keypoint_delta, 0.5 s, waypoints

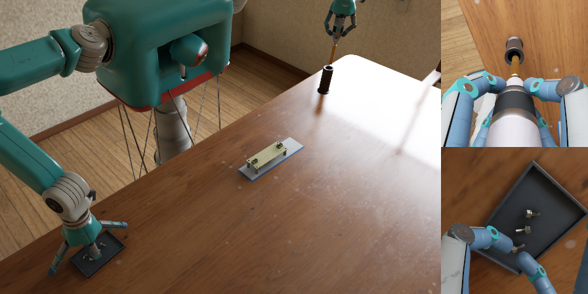R -313 791 490, 0 100 0, 68 0 -73, 10, tips 0 -12 111, 96 0 108, 0 12 111, -96 0 109. L 415 572 1226, 0 100 0, 96 0 -28, 27, tips 0 21 121, 20 0 122, 0 -20 123, -20 0 123. Base. Camera 816, 0 67 74, 100 -1 0

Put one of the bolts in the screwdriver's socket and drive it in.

R508522509498499504503499496t500500500i500500500m500500500r500500500 L500499500486500504514500496t500476486i458505459m500538468r542505459 B500500500
